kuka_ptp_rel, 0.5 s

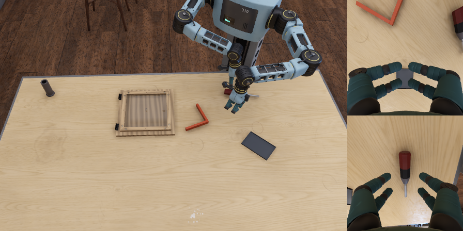R joints 88 -2 -102 98 -92 67 77, 304 138 855, -7 17 -98, -92 -39 0, 56, tips 18 -36 131, 19 36 131, -19 36 131, -19 -36 131. L joints 86 48 -86 92 87 -91 39, 517 230 928, 0 0 -100, -100 9 0, 10, tips 19 13 109, 19 -13 109, -19 -13 109, -19 13 109. Torso joints 665. Base. Camera 1363 443 1995, -49 -33 -81, -57 82 1

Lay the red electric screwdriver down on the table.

R: PTP_REL {A1 3.90, A2 0.80, A3 3.80, A4 1.48, A5 4.19, A6 3.07, A7 0.24}
R: GRIP(55.4)
L: GRIP(9.7)
